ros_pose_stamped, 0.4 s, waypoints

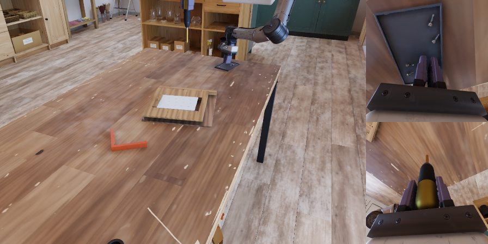R 424 -244 380, 1 0 -100, -44 -90 -1, 36. L 169 -68 26, 13 -9 -99, -57 -82 0, 8. Base. Camera 1950 328 650, -80 -31 -51, -36 93 0
right_pose: {position: {x: 0.4238, y: -0.2440, z: 0.3797}, orientation: {x: -0.974, y: 0.227, z: -0.003, w: 0.002}}
right_gripper: {position: 0.0357}
left_pose: {position: {x: 0.1692, y: -0.0684, z: 0.0259}, orientation: {x: 0.952, y: -0.295, z: 0.077, w: 0.025}}
left_gripper: {position: 0.0075}
base: {forward: 0.0000, left: 0.0000, turn_left: 0.000}

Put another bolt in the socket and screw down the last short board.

right_pose: {position: {x: 0.4241, y: -0.2442, z: 0.3809}, orientation: {x: -0.974, y: 0.227, z: -0.004, w: 0.002}}
right_gripper: {position: 0.0003}
left_pose: {position: {x: 0.1709, y: -0.0674, z: 0.0169}, orientation: {x: 0.951, y: -0.298, z: 0.077, w: 0.026}}
left_gripper: {position: 0.0045}
